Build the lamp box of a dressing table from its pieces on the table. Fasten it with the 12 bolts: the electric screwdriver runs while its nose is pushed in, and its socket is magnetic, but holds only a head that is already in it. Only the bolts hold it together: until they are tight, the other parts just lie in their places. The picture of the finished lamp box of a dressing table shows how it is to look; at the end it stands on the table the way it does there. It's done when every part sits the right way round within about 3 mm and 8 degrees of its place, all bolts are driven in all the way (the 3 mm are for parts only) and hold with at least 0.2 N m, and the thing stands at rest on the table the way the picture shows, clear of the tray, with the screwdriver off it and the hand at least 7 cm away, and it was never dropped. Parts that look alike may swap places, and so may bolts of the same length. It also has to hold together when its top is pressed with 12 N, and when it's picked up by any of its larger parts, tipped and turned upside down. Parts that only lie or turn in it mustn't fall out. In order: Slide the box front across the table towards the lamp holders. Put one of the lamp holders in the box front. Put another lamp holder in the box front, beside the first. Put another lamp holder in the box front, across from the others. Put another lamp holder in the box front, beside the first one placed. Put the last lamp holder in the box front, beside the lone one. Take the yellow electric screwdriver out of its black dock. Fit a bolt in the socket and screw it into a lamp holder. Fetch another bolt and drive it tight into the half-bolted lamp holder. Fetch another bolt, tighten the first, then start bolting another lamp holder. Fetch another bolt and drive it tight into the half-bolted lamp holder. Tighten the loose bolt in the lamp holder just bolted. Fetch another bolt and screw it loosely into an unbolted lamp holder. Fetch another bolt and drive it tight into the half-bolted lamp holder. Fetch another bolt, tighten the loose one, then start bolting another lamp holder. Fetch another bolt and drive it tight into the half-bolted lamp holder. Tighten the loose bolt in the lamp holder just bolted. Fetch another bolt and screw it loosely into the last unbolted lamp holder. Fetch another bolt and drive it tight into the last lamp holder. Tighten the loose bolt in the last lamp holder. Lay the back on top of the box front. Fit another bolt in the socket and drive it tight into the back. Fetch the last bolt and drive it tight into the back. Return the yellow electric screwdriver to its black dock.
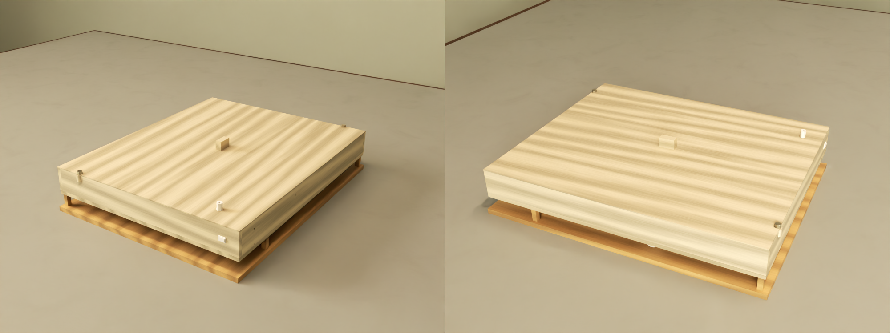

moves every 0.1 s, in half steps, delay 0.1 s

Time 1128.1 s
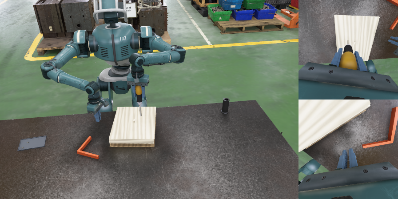C533 R418729560498600501459501409008e353661593 L482690559501600501403500524036e539651607

R414502487500592500500e441506530 L437500508500504500500
R415494485499590502500 L436492505500504500500
R418498484499590502500 L436494510500504500500
R416504488502592501500 L437500508500504500500
R412502491500592500500 L437498504499504502500
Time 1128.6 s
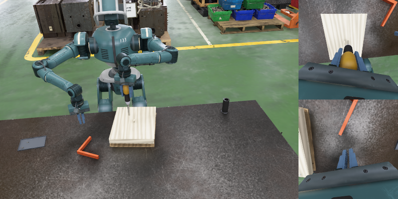C533 R395729555500600502404500472008e338663601 L464690562501600501404501528036e528649601

R411502490500592500500 L436496505499506502500
R412502488500590500500 L436496510
R413504489500590500500 L438498511500504500500
R413504489500592500500 L441498510500504500500
R413504489500590500500e475492526 L441498510500504500500
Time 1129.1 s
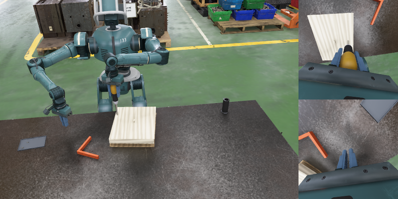C533 R370730552502600502416501555008e327663611 L447690563500600501405500532036e514648597

R418504489500584500500 L441498510500504500500
R436502489500566500500 L452498506500504500500
R459500492502546501500 L467496503
R481500497501524503500 L484498501
R494500499499508502500
